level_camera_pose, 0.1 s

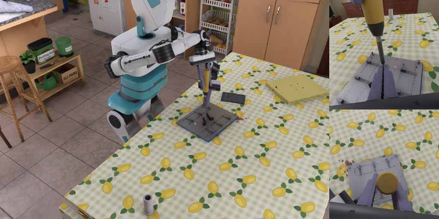R 209 900 1389, 17 91 -37, -92 1 -39, 31. L 213 1056 1408, -25 48 -84, -96 0 29, 2. Base. Camera 1153, -1 61 79, 100 2 0
R552725597517591463408501461031 L553764602475548416404500529002 B500500500

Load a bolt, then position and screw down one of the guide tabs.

R552725597525591468421500439000 L553764602475548416404500529000
